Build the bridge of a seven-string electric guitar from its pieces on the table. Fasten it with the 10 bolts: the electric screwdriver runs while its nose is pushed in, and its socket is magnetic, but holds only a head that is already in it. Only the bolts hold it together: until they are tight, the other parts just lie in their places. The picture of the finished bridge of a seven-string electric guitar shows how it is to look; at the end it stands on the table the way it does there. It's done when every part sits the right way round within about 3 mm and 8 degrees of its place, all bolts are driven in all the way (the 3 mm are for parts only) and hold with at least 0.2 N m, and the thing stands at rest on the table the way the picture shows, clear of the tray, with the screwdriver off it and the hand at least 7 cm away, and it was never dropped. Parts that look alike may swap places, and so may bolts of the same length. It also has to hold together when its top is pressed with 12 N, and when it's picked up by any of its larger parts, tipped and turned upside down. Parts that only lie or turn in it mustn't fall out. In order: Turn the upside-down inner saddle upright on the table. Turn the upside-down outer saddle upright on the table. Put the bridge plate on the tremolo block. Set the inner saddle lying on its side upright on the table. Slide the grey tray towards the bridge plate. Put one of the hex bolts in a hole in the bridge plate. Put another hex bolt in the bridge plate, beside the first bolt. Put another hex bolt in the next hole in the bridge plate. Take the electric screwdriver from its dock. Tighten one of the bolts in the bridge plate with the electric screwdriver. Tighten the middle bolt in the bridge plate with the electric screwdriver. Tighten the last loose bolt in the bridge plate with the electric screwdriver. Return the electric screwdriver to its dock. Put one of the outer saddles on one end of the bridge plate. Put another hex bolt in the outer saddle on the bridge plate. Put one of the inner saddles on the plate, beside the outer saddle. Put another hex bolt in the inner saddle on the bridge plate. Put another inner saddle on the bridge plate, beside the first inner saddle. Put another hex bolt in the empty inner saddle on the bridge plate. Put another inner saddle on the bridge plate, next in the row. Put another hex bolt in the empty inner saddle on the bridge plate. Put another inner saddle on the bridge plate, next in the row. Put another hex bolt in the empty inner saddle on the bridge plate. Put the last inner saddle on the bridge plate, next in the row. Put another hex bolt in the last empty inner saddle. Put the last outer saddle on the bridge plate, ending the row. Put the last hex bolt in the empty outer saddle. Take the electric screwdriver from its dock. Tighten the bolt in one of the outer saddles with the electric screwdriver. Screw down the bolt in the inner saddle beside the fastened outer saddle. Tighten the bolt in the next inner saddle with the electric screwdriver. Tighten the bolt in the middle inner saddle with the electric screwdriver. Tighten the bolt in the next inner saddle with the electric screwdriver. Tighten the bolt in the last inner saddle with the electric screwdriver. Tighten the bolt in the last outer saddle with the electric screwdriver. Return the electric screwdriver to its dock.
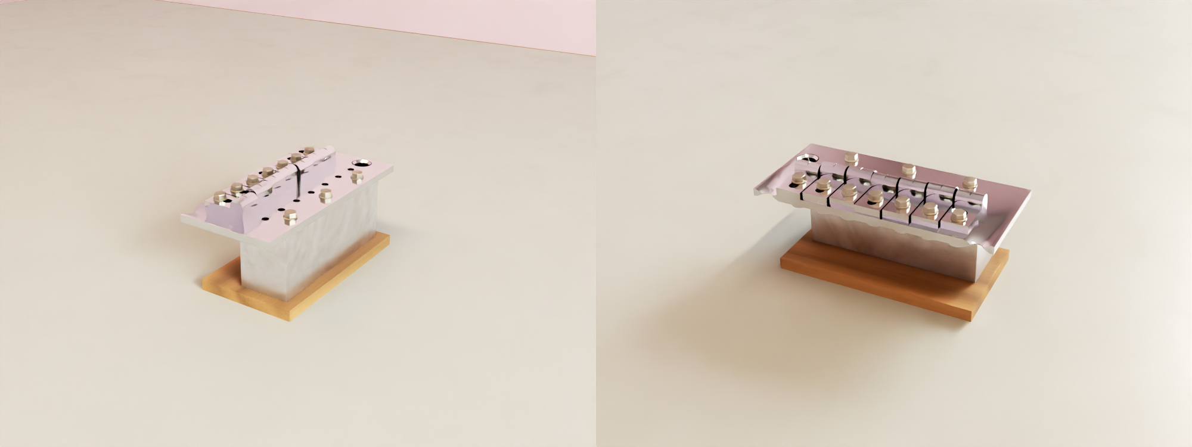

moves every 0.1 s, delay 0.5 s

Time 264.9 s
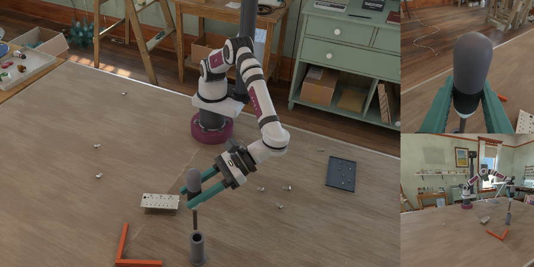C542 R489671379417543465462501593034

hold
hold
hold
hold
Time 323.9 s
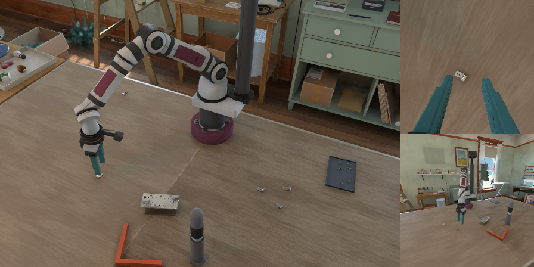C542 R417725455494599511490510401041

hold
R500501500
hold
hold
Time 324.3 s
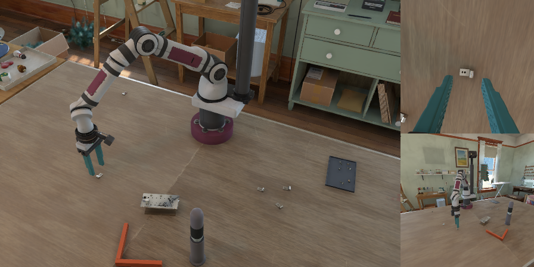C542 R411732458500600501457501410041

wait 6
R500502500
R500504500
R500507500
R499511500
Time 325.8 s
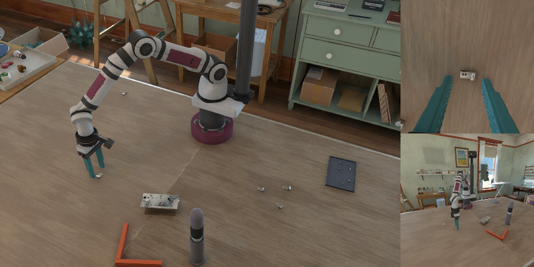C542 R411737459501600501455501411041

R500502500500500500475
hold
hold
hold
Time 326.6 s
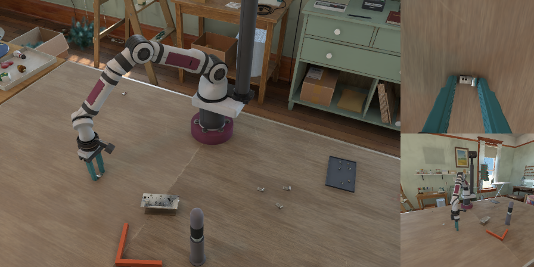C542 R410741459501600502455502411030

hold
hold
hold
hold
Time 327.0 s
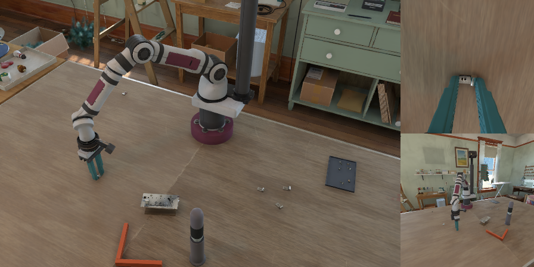C542 R410741459500600502455502411023

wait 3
R500501499
R500495499
R500488499500499500500
R504476496499494501500
R508467491499487502500
R512469486499477502500
R516478484500468501500
R518485484500465501500
R518488484500464501500
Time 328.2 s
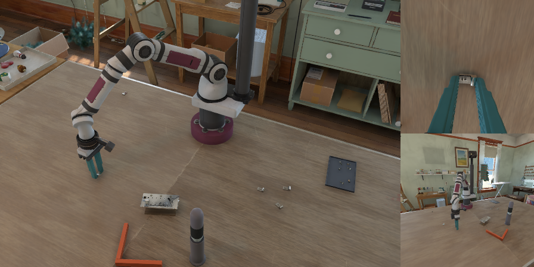C542 R411738459500600502457501410023

R518490485501464501500
R518491485501465501500
R518492485501465501500
R518493485501464500500
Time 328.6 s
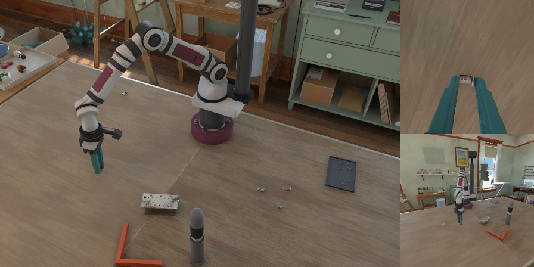C542 R417726454496600500494499400023

R518495486501464500500
R518496486500464501500
R518497487500465501500
R518497488501465501500
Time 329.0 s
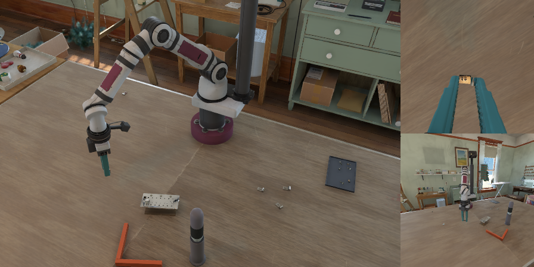C542 R424722448494600498546501411023

R518498487501464501500
R517498487501464501500
R518498487501464501500
R518498486501464501500
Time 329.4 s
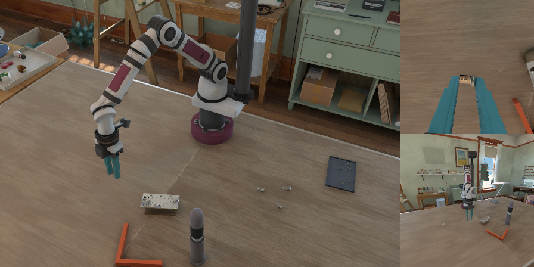C542 R431720443494600496585503448023

R518499487501464501500
R519501488501465500500
R519502488501465500500
R519502488501464501500
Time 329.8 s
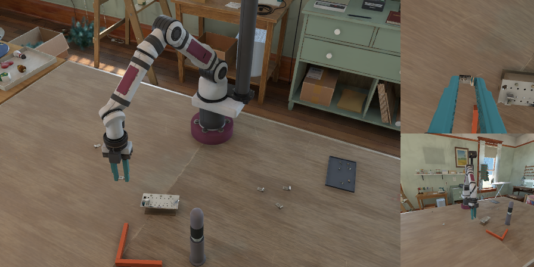C542 R438719438494600495600506499023

R519502488501464501500
R519504488501464500500
R520506489501466500500
R520507490501468500500
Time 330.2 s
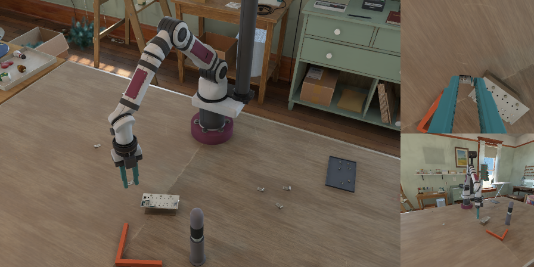C542 R444719432496600495586506550023

R518509491501472499500
R515511493501477498500
R510511496501486499500
R505511499501494499500
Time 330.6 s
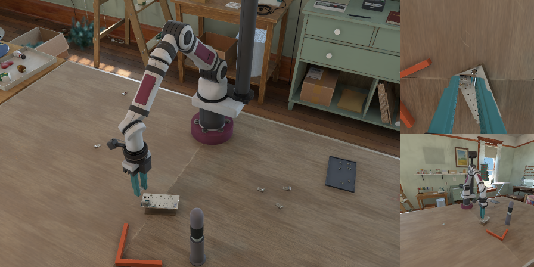C542 R451720426497600495553506584023

R502507500501498499500
hold
hold
hold
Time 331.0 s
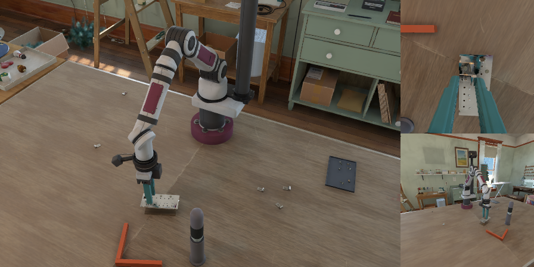C542 R459724421500600497511503599023

hold
hold
hold
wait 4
R500501500
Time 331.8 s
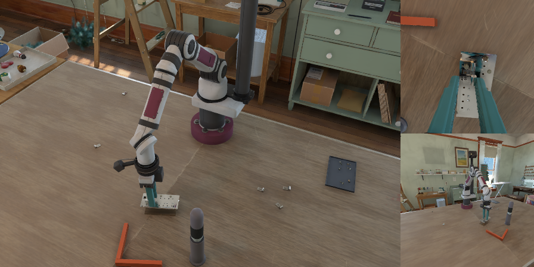C542 R459727421501600498508502600023

R500502500
R500504500
R499506500
R499506500
R500504500
hold
R500501500
hold
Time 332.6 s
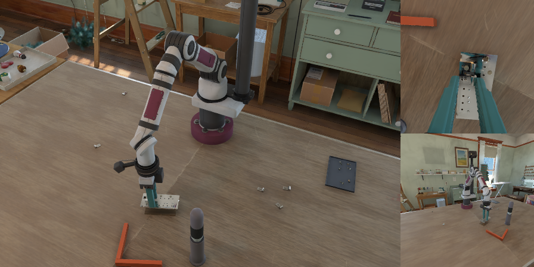C542 R459728421501600498508502600023

hold
hold
hold
hold
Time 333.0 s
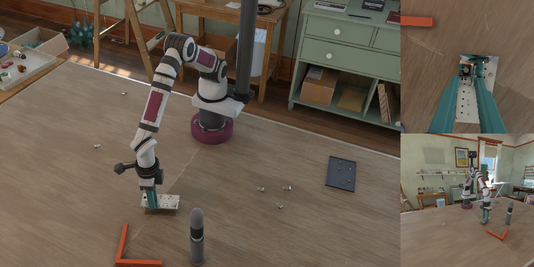C542 R459730421501600498508502600023

R499500499
R499502499
R499504500
hold
hold
R501502500
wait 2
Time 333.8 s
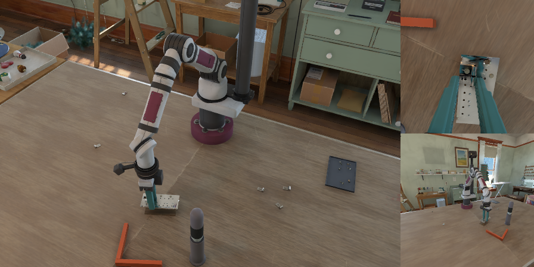C542 R459730421501600498508502600023

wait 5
R501502500500500500514
R501502500500500500507
hold
hold
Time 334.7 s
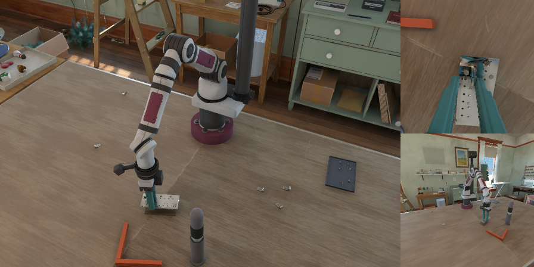C542 R459730421501600498508502600023

R500500500
R500493499
R504484499499499500500
R513476497498498500500
R524474493498496500487
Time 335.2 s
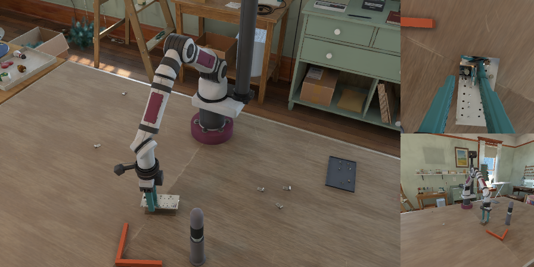C542 R459730421500600498508502600031

R537481489499494500500
R546489488500493500500
R552493490501492500500
R556495492501492499500
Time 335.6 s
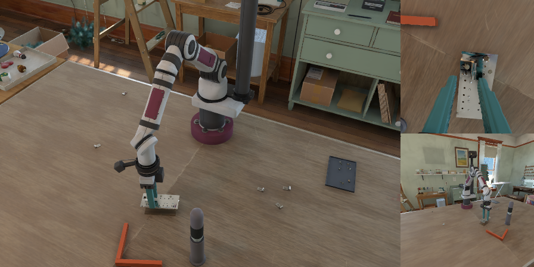C542 R460727421500600498507502600030

R557496494500492499500
R556496496500492499500
R555496499501492499500
R554496501501492498500
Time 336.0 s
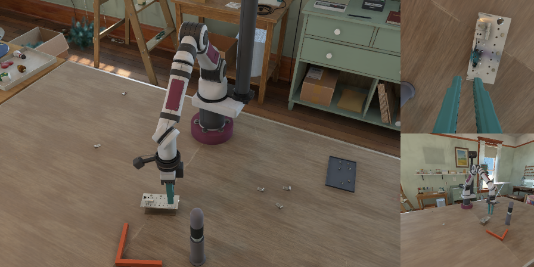C542 R477718416499600496498504600017

R554497503501492498500
R554499505500492499500
R555501507500492499500
R556503508501492499500
